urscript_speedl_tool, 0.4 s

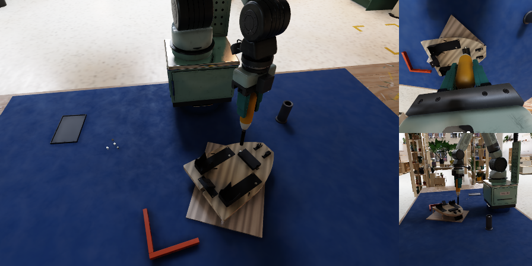R 137 387 426, 4 100 -6, 83 0 56, 35. Camera 633, 1 75 66, 100 -2 0

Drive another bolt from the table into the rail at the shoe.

speedl(in_tool([0.001, 0.001, -0.005, 0.00, 0.00, 0.00]), a=5)
rq_move(254)
